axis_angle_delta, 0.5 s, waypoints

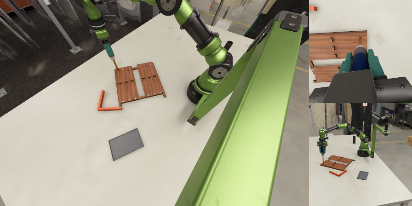R 533 174 163, 2 -1 -100, 86 -50 2, 34. Camera 19 448 528, 28 -38 -88, -80 -59 0

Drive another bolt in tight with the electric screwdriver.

position: -0.2 -1.1 0.3; rotation: 0.97 0.25 0.01 7.1; gripper: 0.1
